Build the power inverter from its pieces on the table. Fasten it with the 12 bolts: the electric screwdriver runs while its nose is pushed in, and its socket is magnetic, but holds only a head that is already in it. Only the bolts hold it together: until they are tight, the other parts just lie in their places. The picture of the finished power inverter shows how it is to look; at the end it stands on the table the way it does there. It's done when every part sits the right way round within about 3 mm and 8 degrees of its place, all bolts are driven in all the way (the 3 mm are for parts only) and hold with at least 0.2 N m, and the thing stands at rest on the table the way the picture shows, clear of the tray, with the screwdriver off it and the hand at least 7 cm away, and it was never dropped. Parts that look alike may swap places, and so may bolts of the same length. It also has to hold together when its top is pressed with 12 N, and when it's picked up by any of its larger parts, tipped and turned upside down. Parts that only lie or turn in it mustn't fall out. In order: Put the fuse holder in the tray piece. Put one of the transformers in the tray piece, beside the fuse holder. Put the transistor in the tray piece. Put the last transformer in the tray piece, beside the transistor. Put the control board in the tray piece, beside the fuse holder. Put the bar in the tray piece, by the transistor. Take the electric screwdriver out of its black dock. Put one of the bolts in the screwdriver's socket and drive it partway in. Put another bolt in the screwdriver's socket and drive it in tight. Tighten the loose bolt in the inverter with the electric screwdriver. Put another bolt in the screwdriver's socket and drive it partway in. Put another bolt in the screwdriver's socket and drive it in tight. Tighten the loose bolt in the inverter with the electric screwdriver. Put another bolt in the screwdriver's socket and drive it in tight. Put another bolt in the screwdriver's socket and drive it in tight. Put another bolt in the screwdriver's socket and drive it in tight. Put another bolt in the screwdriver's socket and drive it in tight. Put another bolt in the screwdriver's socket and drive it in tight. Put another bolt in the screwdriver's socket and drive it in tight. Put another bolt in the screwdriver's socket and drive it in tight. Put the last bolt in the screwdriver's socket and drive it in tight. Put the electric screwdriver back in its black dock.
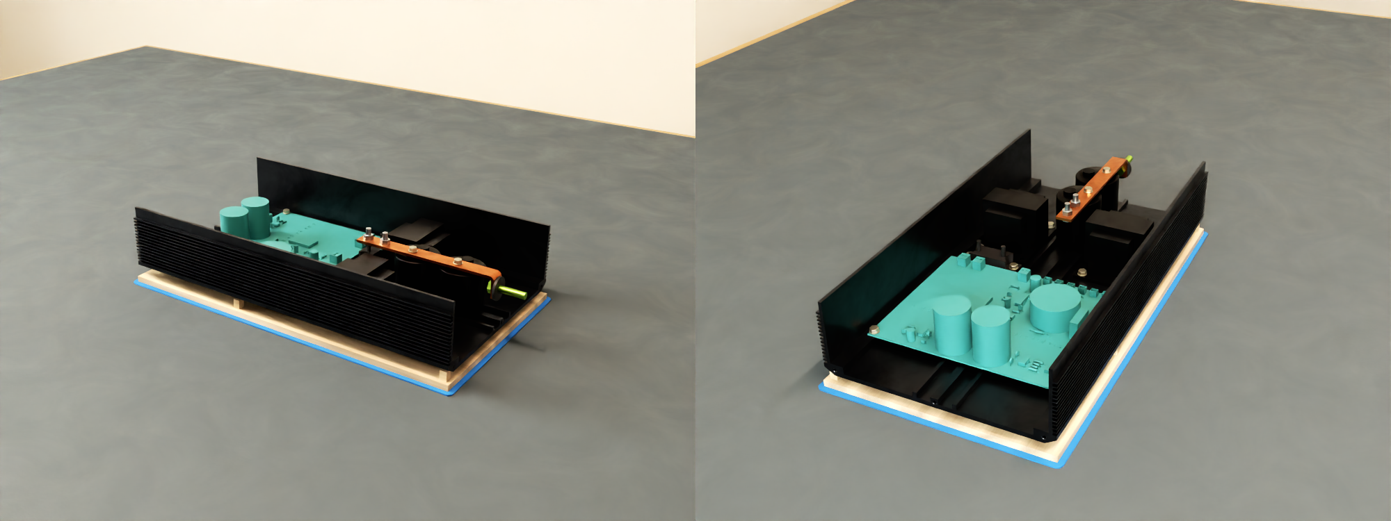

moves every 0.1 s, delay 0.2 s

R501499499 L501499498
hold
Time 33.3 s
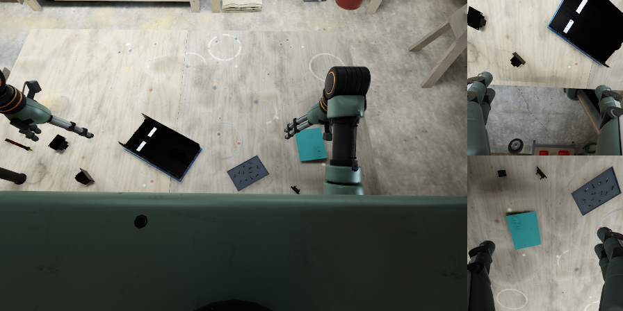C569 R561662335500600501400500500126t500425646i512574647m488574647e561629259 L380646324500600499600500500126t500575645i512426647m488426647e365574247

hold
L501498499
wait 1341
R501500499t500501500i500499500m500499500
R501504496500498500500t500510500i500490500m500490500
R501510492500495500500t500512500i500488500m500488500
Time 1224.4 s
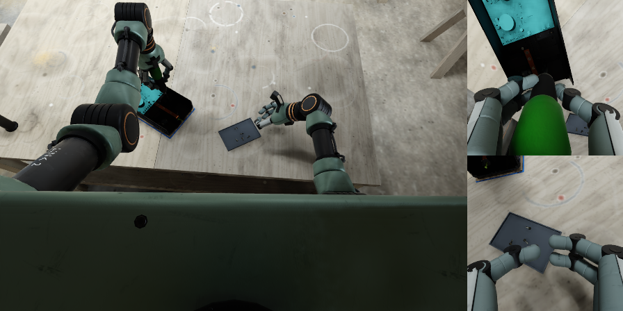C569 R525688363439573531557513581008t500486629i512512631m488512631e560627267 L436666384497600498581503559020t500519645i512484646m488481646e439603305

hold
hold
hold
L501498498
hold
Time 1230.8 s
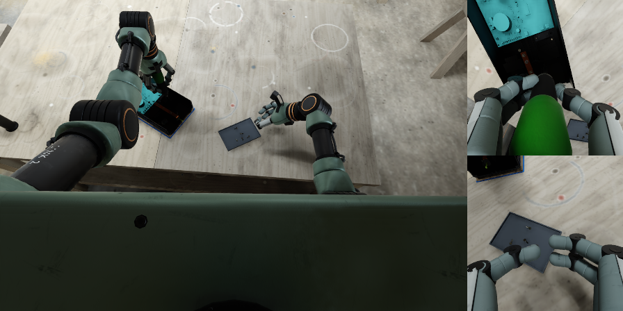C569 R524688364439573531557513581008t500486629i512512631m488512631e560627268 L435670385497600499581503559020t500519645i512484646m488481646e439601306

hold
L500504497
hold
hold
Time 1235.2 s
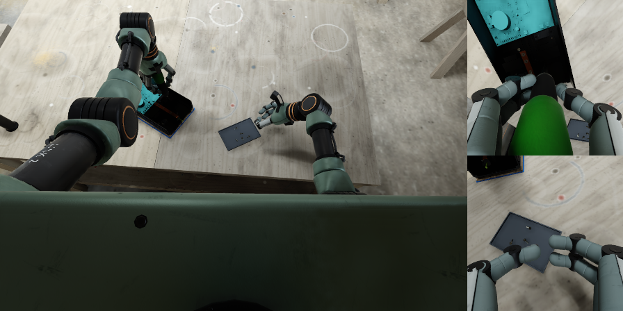C569 R524688364439573531557513581008t500486629i512512631m488512631e560627268 L436671385498600498581503559021t500519645i512482646m488481646e439601307

Lt500468483i500526489m500526489
Lt500469483
hold
Li500525488
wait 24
Lm500526488
hold
hold
hold
R502500498498501500500t500501500i500499500m500499500 L500504496
R507502495493504499500t500504498i500497498m500497498 L500503496
R515504491486510497500t500507496i500495497m500495497 L500501497
R524506486477516494500t500507496i500494497m500494497 L500497497
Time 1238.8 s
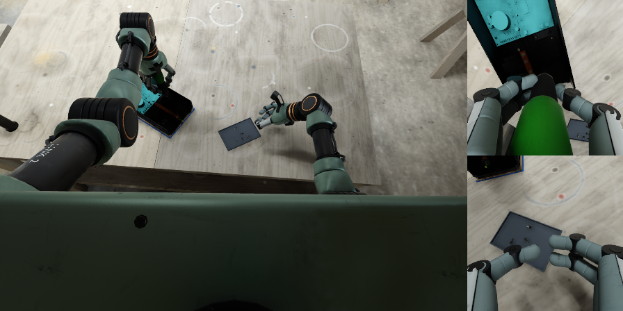C569 R526689363441575529559516579006t500488629i512511630m488511630e560627268 L436671385498600498581503559020t500519644i512483646m488481646e439601307

R531508481471521491500 L501490497
R535509479470526489500t500496503i500503502m500503502 L501481497
R537509477471529487500i500504503m500504503 L503470497500500499500
R537510477472531485500 L505467496500501498500
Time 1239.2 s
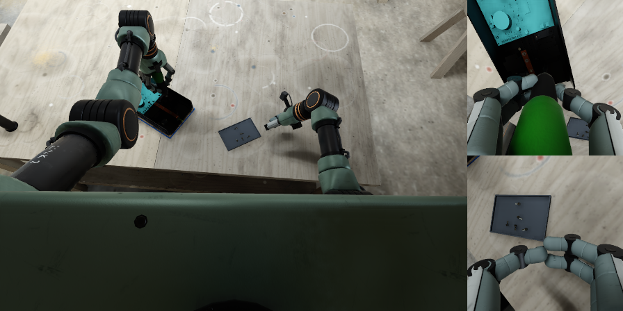C569 R539693355457589513582533547000t500493626i512507628m488507628e563627268 L436667384498600498581503559020t500519644i512483646m488481646e439602305

R536510478474532483500 L511472494501502495500
R535511478477533480500 L520481491503504490500
R532511479481532479500 L529493488505506486500
R529509481484530480500 L536501486507507482500
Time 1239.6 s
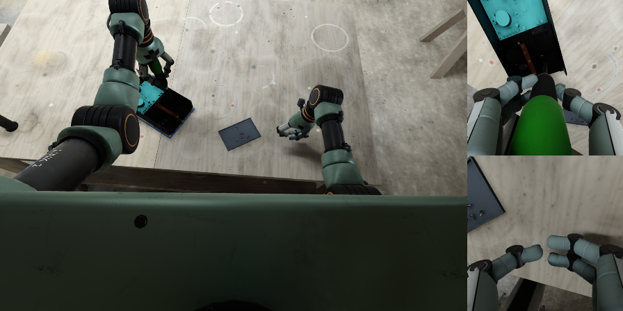C569 R555698345482598491598518492004t500489629i512510631m488510630e564626271 L441657383506600500582495556020t500519644i512483646m488481646e439605302

R522507485489524484500 L540505485508507479500
R514504490493515489500 L542506485508506478500
R507502494497507494500 L543507484508504478500
R503500498499503498500 L544508483508503477500t500469484
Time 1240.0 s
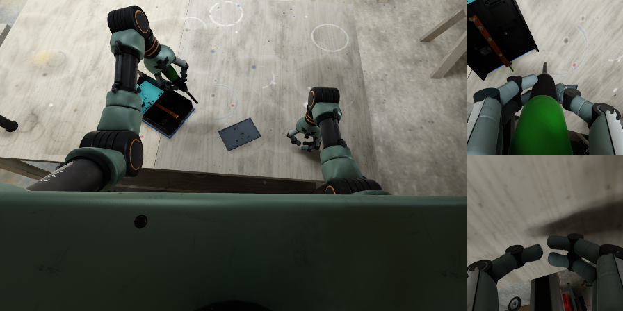C569 R566701339499597477590490457004t500489629i512510631m488510630e564624274 L459659377535593509582465546020t500519644i512483646m488481646e439614292

L544508482508502477500
L545508482509500477500
L541507484508499479500
L537506485507498480500
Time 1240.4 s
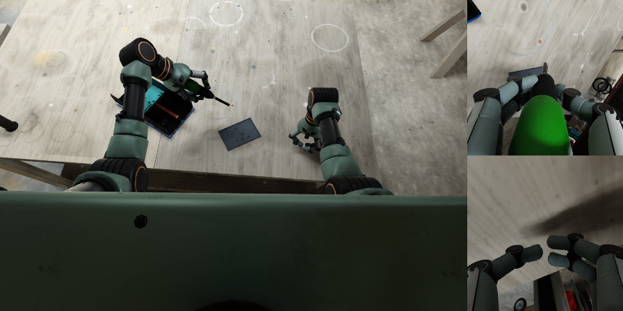C569 R566701339500597476589488455004t500489629i512510631m488510630e564624275 L479663371564575519566435537020t500519644i512483646m488481646e442622279

L529504488506498484500
L518503492504498490500
L510501495502499495500
hold
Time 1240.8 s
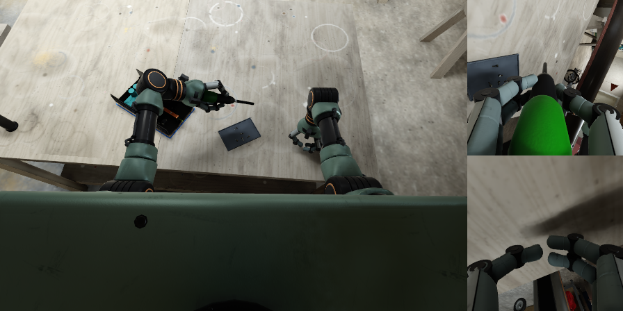C569 R566701339500597476589488455004t500489629i512510631m488510630e563624275 L492665367578556527548418532020t500519644i512483646m488481646e445626271

hold
hold
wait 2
B500501500
B501508500
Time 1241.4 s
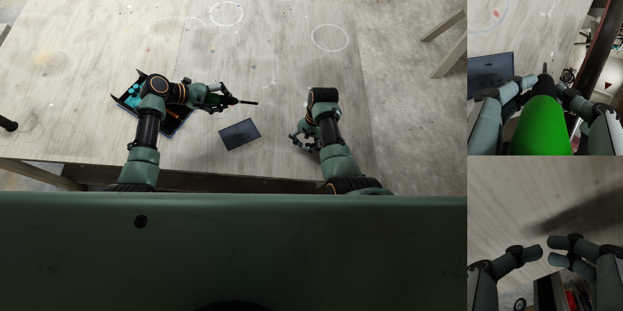C569 R566701339500597476589488455004t500489629i512510631m488510630e564624275 L493665366579555527547418532020t500519644i512483646m488481646e445626270

B503520500
B506533500
B508545501
B509553501
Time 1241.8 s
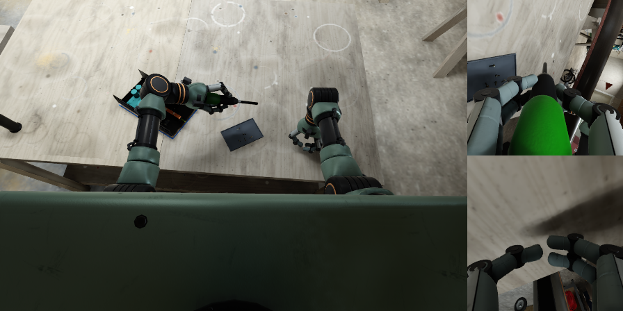C569 R565702339500597476589489455004t500489629i512510631m488510630e560624276 L492665366579556527547418532020t500519644i512483646m488481646e442626271

B509559501
B510562501
B510562501
B510557501
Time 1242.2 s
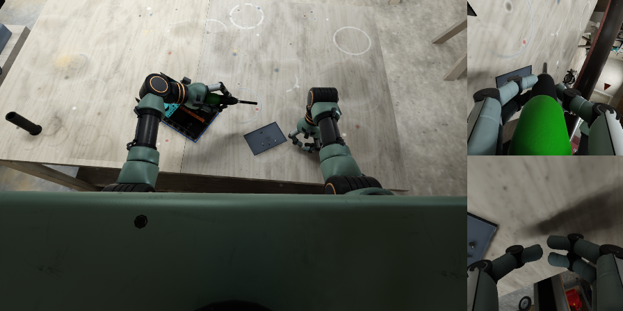C569 R566701339500597476589488455004t500489629i512510631m488510630e564624275 L493665366579555527547418532020t500519644i512483646m488481646e446626270

B508550501
B507541501
R502499498500500500500 B505529500
B503516500
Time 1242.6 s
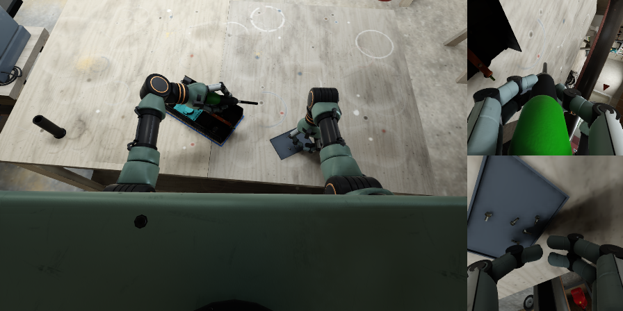C569 R567701338501597476589488455004t500489629i512510631m488510630e565624275 L494665366579555527546417532020t500519644i512483646m488481646e447626270

hold
hold
hold
hold
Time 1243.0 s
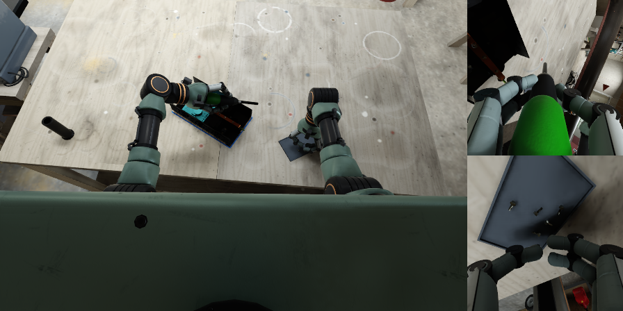C569 R567701338501597476589488455004t500489629i512510631m488510630e564624275 L493665366579555527547418532020t500519644i512483646m488481646e446626270

hold
hold
R499499499
hold
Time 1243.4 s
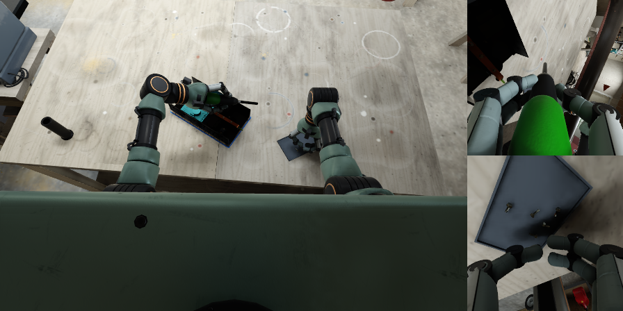C569 R566701338501597476589488455004t500489629i512510631m488510630e564624275 L493665366579555527547418532020t500519644i512483646m488481646e446626270

hold
hold
hold
hold
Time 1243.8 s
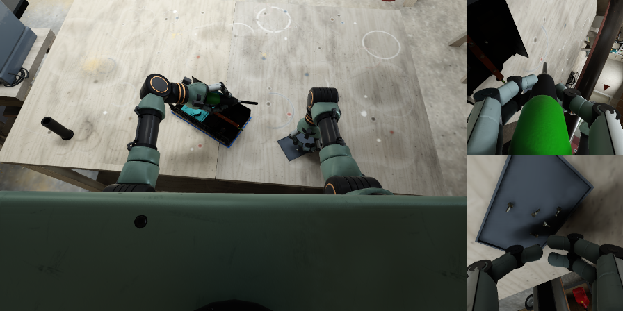C569 R566701339501597476589488455004t500489629i512510631m488510630e563624275 L493665366579555527547418532020t500519644i512483646m488481646e445626270

hold
hold
Lt500470484
hold
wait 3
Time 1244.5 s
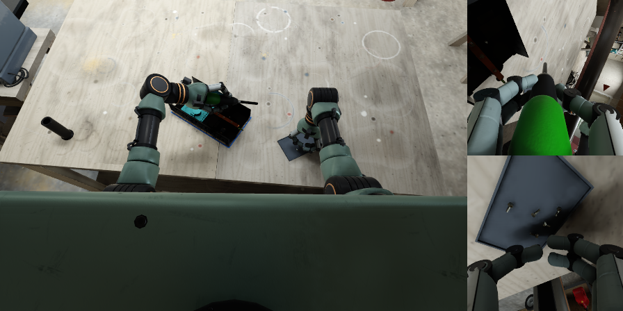C569 R566701339501597476589488455004t500489629i512510631m488510630e563624275 L493665366579555527547418532020t500519644i512483646m488481646e445626270

Lm500527487
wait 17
Lt500470485
hold
hold
hold
hold
hold
hold
hold
R500500499
R502502499
R503505498
R504510498500501500500
R505513498
R505513499500501500500
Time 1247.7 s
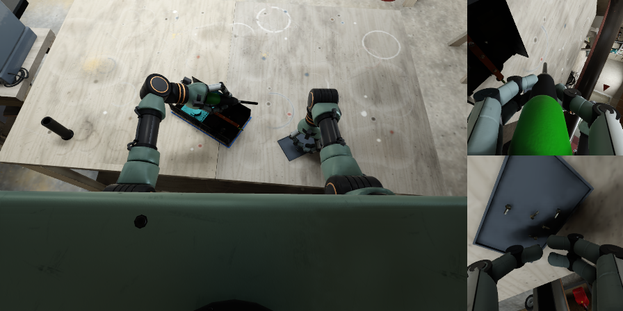C569 R567703338501597476589488455004t500489629i512510631m488510630e564624276 L493665366579555527547418532020t500519644i512483646m488481646e445626270

R503509500
R501505499
R500502499500500499500
hold
